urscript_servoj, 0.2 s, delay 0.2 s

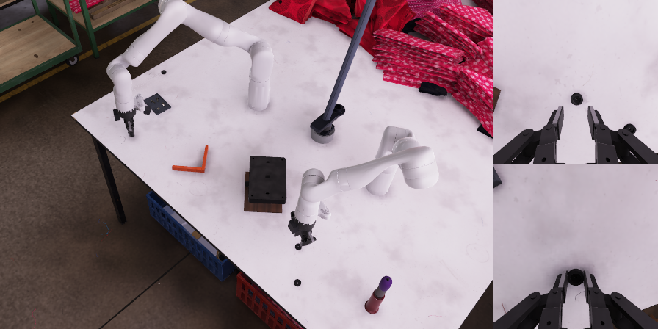R joints -35 55 -18 75 19 52 163, 587 -581 27, 0 0 -100, 50 87 0, 24. L joints -31 54 -62 105 56 59 144, 495 283 72, 0 0 -100, 33 94 0, 37. Camera 1298 722 1573, -47 -42 -78, -69 72 3
servoj([-0.6085, 0.9671, -0.3128, 1.3116, 0.3244, 0.9087, 2.8437]) # right
rq_move(183) # right
servoj([-0.5367, 0.9400, -1.0830, 1.8356, 0.9860, 1.0247, 2.5095]) # left
rq_move(146) # left

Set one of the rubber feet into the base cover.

rq_move(201) # right
servoj([-0.5256, 0.9545, -1.0537, 1.8446, 1.0106, 0.9952, 2.4720]) # left
